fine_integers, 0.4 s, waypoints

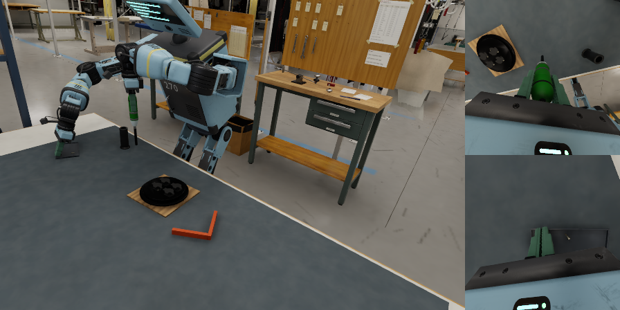R 620 -248 778, 37 -10 -92, -27 -96 -1, 2. L 440 82 1052, -1 1 -100, -51 -86 0, 33. Base. Camera 1126 1044 1466, -74 -49 -47, -59 80 10
62008,-24768,77794,30053,-4169,6032,163,44021,8203,105184,-30248,8303,183,3259,0,0,0

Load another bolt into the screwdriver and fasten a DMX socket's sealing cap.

61702,-23905,79440,30128,-4269,5841,0,44039,8178,105274,-30248,8304,191,0,2,19,0
